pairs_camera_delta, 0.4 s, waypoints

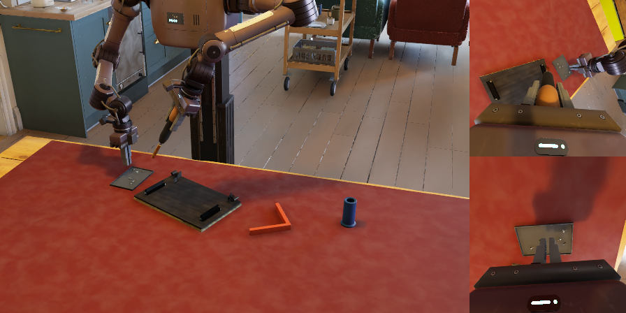R -391 18 2023, 3 91 40, 40 -38 83, 6. L -198 -106 1750, -47 71 53, -42 -71 57, 34. Base. Camera 1007, -1 -89 -46

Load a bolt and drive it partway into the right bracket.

R: position x=+30 y=+5 z=+10 rotation rx=+3.7 ry=+29.8 rz=+16.1 grip=+2 | L: position x=+1 y=-1 z=+0 rotation rx=+0.0 ry=+0.0 rz=+0.1 grip=-34 | base forward=+0 left=+0 turn_left=+0.0
